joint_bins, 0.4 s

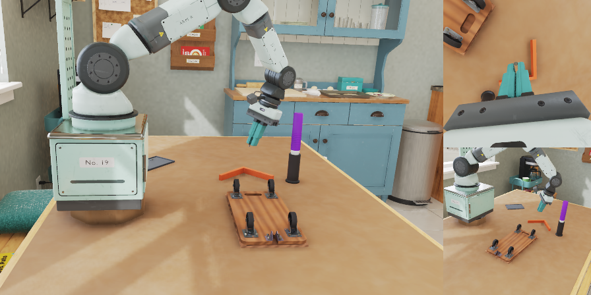R joints -11 52 18 90 -6 56 -20, 427 187 144, -32 3 -95, -70 67 26, 6. Camera 144 -1026 453, 14 95 -26, 99 -14 4

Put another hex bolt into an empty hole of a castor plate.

133 122 91 143 150 94 202 1
